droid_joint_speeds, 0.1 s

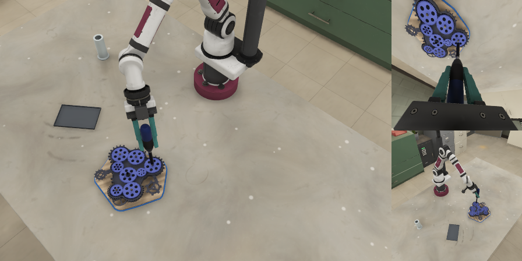R joints -2 23 111 29 43 -98, 429 109 171, 25 40 -88, -85 53 0, 30. Camera 731 574 1024, -42 -39 -82, -68 73 0

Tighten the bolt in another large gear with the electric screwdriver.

[0.00, 0.00, 0.00, 0.00, 0.00, 0.00, 0.76]
